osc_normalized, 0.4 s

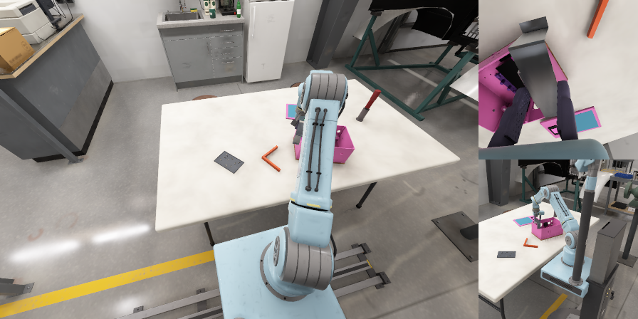R 616 -300 963, -1 0 -100, 60 80 0, 36. Base. Camera 14 165 1563, 61 -16 -78, -25 -97 0

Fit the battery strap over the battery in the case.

[-0.023, -0.400, -0.018, 0.000, 0.008, 0.368, 1.00, 0.000, 0.000, 0.000]
